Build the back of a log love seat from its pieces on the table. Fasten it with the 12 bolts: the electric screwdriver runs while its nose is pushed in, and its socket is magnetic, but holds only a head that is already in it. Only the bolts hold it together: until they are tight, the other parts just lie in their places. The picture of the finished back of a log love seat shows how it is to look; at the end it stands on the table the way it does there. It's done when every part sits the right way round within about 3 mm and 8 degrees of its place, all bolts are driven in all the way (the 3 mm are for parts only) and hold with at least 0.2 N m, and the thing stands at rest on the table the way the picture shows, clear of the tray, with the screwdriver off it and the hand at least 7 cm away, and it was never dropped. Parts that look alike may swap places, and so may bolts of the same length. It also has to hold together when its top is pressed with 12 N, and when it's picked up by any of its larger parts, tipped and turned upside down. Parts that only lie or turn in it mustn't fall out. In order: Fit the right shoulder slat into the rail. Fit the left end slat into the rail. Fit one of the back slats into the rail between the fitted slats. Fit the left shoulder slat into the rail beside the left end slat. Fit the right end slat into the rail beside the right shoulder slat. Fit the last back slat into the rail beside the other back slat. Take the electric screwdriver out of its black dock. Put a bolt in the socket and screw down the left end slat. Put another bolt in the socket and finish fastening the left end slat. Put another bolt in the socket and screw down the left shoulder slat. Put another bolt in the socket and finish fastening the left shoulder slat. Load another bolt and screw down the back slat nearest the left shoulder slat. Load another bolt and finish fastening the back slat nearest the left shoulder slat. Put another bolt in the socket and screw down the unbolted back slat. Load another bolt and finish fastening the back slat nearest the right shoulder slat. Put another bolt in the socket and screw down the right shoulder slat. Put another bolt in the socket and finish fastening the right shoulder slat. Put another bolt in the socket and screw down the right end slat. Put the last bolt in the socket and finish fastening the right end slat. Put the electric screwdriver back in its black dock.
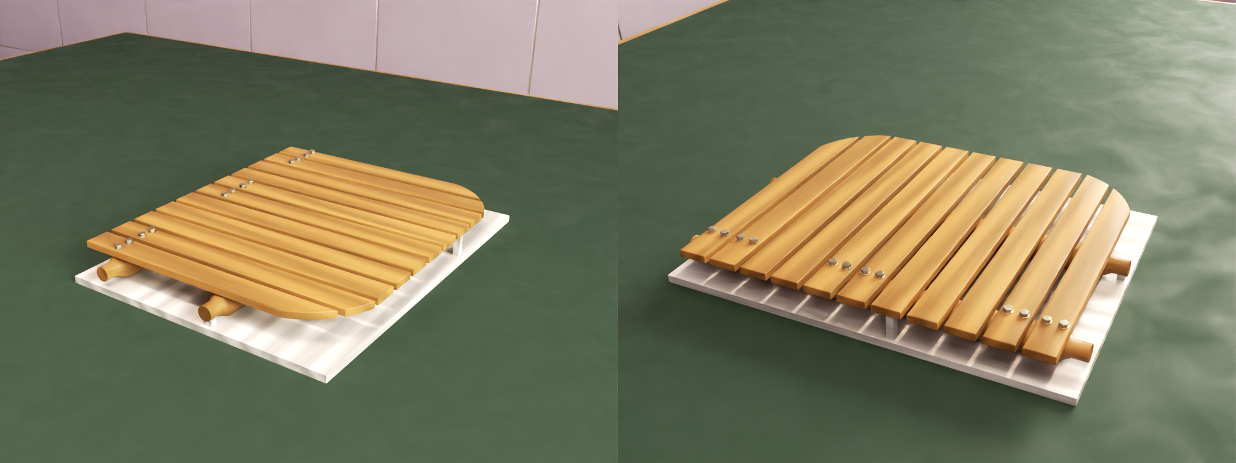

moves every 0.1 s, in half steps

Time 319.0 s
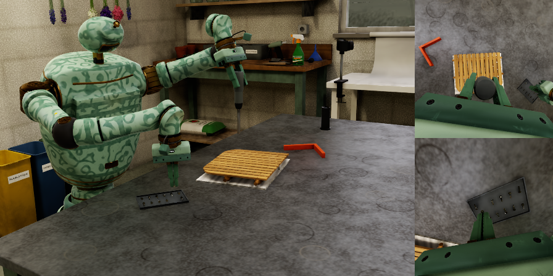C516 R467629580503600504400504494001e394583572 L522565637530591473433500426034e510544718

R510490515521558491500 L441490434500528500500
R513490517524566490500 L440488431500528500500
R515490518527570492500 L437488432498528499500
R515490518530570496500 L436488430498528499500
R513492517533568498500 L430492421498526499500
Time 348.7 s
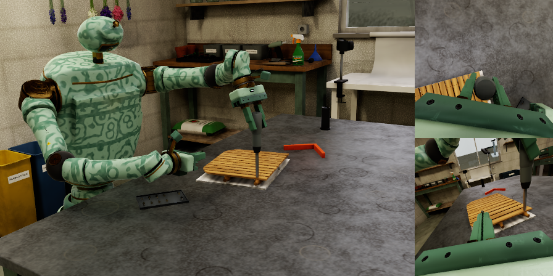C516 R489613603564511576577500436001e384610579 L534592597527590467422500438034e504561683

hold
hold
hold
hold
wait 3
L500506500501498503500
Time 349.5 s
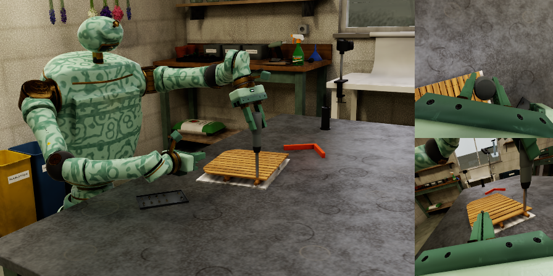C516 R489613603564511576577500436001e384610579 L534592597527590467422501438034e504561683

L502500501501496503500
L501490503502494501500
L499480502500496500500
L499476502
hold
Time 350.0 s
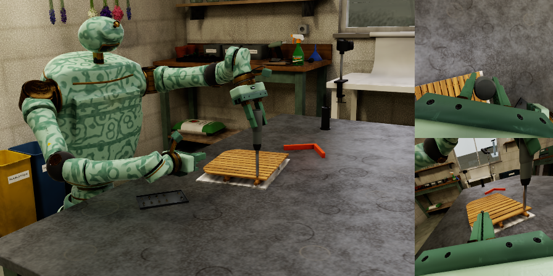C516 R490614603564511576577501436001e384610579 L534589597527591468424500435034e503559683

hold
hold
hold
hold
L497492501
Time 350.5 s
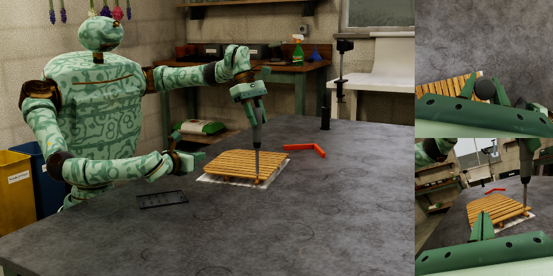C516 R489613603564511576577500436001e384610579 L534589597528591468424500435034e503559682

L497484501
L492468502500502500500
L480450503500504500500
L466440504500508500500
L451442505500512500500
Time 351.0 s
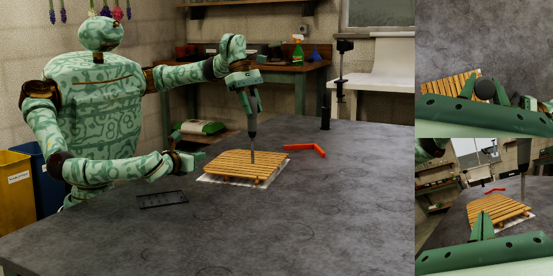C516 R489613603564511576577501436001e384610579 L529578597526591467421500439034e502554682

L437448506500516500500
L423450507500518500500
L408450508500520500500
L396454510502520501500
L390462511502518501500
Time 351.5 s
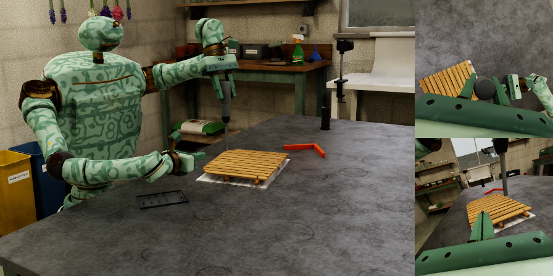C516 R489614603564511576577501436001e384610579 L507567599521591463412501452034e502548685

L391470510499514502500
L410480509499510502500
L437486506500508500500
L466494504
L486496501
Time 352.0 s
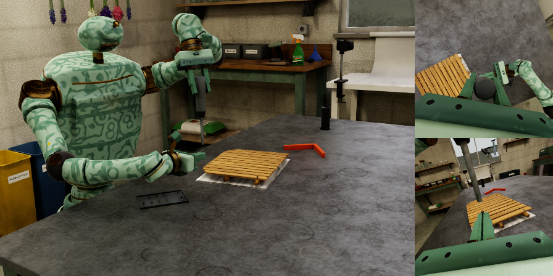C516 R489614603564511576577501436001e384610579 L490563600518591462409501459034e500543685

L495498502
hold
hold
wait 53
R499494502
R499486502
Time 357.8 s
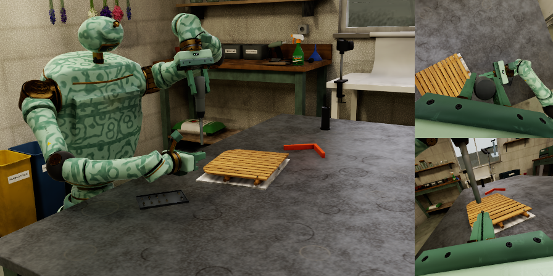C516 R490613603564511576577501436001e384610579 L490563600518591462409500459034e500543685

R499480502
R496480502
R496484502
R497486501
R499488502
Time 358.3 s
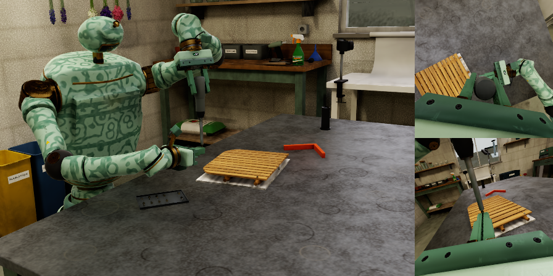C516 R489609603564511576577501436001e384609578 L490563600518591462409500459034e500543685

R499490502
R500490500
R500488500
R500484500
R499482502
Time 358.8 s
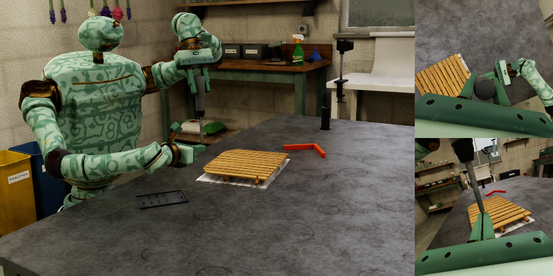C516 R489607603564512576577501436001e384607577 L490562600518590461409501459034e500542685

R500482500
R499484502
R499486502
R499490502
R499492502
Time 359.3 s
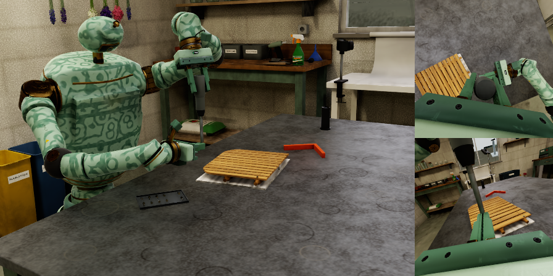C516 R489606603564512576577501436001e384607577 L490562600518590461409501458034e500542685

R499498502
R499502502
R499504502
R497502501
hold
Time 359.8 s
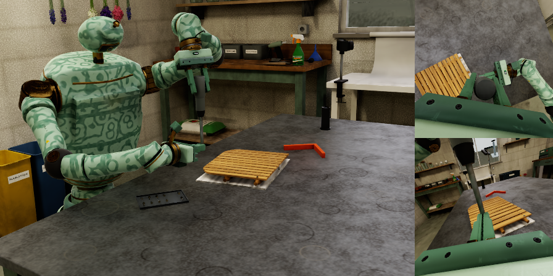C516 R489607603564511576577501436001e384607577 L490563600518591462409501459034e500542685

hold
hold
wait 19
R499498502501498498514
R499498502501498498512
R499498502500500500500
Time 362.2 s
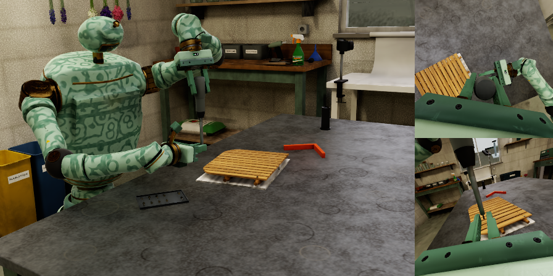C516 R489607603563511577577500436014e384607577 L490563600518591462409500459034e500543685

hold
R497500501
R495500497
R490502490498500499500
R477508480488498500503
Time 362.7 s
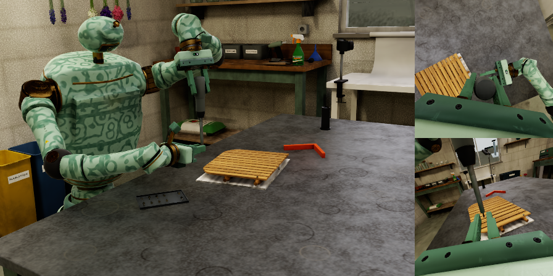C516 R488607602563512576577500436013e383607577 L490563600518591462409500459034e500543685

R463516468476498502497
R456526468459494504500 L501496503
R456534473444490505500 L504498500
R456538477432484507500 L522502501500496500500
R456542477425478510500 L541510500500492500500
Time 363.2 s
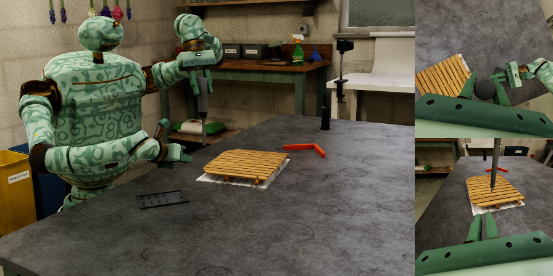C516 R477615594556549567583476449010e376600569 L493564600518591462410500457034e501543685

R454542476426474513500 L566516501500488500500
R453540473428470514503 L585522500500486500500
R451538472430466518500 L598526501500482500500
R450536471433462522496 L605530502500482500500
R448534470435460525500 L606538503500482500500
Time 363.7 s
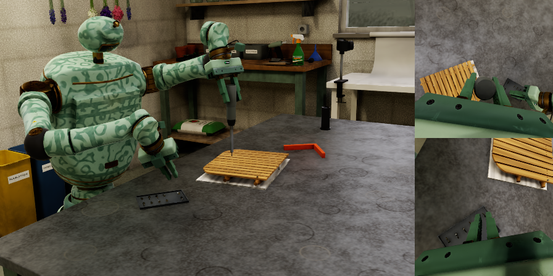C516 R465626587529589535596471495009e376588565 L517571600523591465417500445034e503549685

R450532471440458528500 L602548503498484499500
R456528473447460529500 L584556502499486497500
R461524476456464528500 L565556502499488497500
R469516482469474522500 L538538501
R479510493480484514500 L518518501500496500500
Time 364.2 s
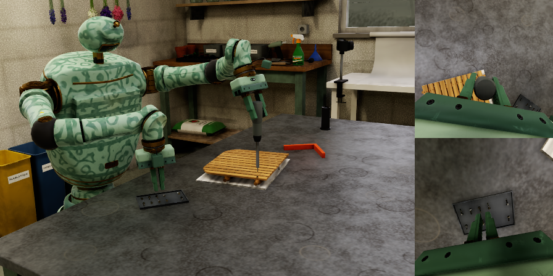C516 R455632580502600502595497530009e382580565 L535585600527591467422500437034e504557685

R488504498491492508500 L504502500
hold
hold
L497496501
hold
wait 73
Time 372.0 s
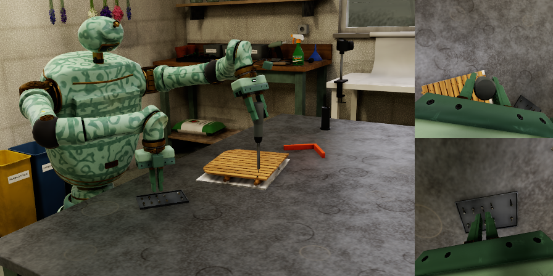C516 R454633580500600500595500532009e383580566 L535585599527591468423500436034e504557684

R499504502500496500500e501512503 L497500501
R499512502500494500500 L497504501
R499520502500492500500 L497508501
R499524502500490500500 L497510501
R499524502498492499500 L497508501
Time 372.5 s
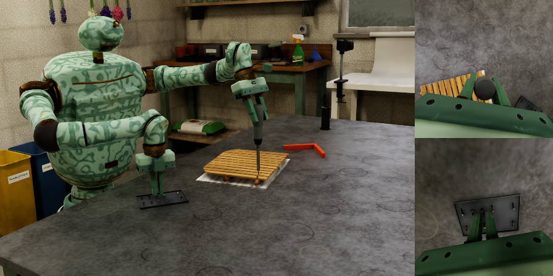C516 R454637580499600500593501538009e383583566 L535587599527591468423500436034e504559684

R497518501498496499497 L499506502
R498508499 L499504502
R497504501500500500495 L497504501
L497502501
L497504501
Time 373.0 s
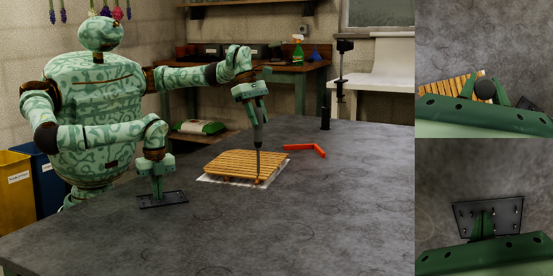C516 R454639580500600499592500540001e383585567 L535589599527591468423500436034e504560684

L499504502
L499502502
L499500502
hold
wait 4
R497498501
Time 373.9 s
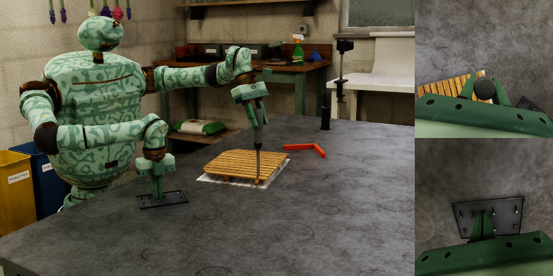C516 R454639580500600499592500540001e383585567 L535590599527591468423500436034e505561685

R497490501 L500504500
R500472500 L500508500
R503452502503502499500 L497510501
R508444507507508495500 L497510501
R517454514516516488500 L500512500
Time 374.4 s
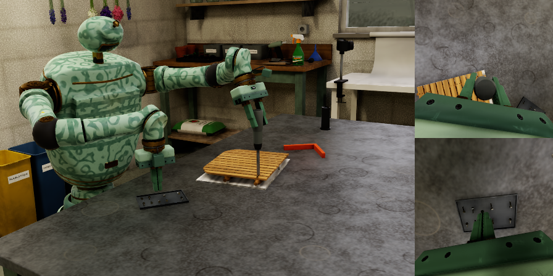C516 R454631581501600502593498537001e383580566 L535591599528590467423501436034e505561685

R531468522529526482500 L500512500
R543478529542534475500
R550484533551540471500 L500510500
R554484535557542473500
R555482536562542475500 L500512500
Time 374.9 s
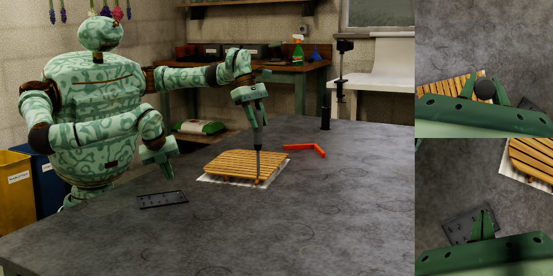C516 R465625588526590534596472502001e379586565 L535591599528590468423501436034e505561685

R555478536565540479500
R554476535567538483500
R554476535570534487500e498564524 L502512501
R552474534573530489500
R551472531575526490500 L500514500
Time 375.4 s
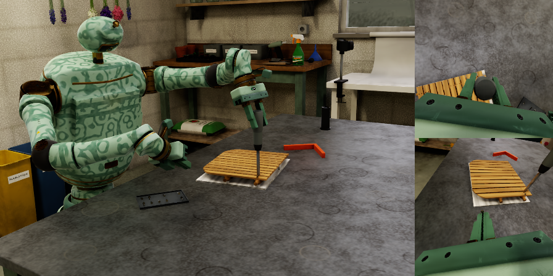C516 R479619597553554566585473454001e379600570 L535591599527590467423500436034e505562685

R549472528571522492500
R543476526566514494500 L500514500
R535482520553510496500
R523488513536506497500 L500516500
R512494507519502499500
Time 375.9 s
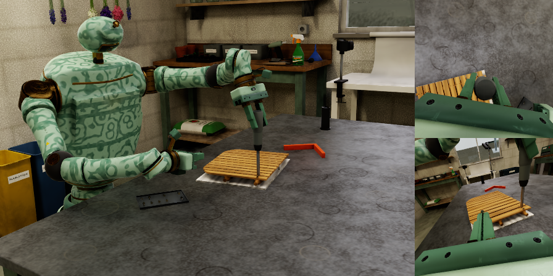C516 R488614603563514576577498436001e384610579 L535592599528590467423501436034e505562685

R505498503
R503500502503500499500
L501516498
hold
hold
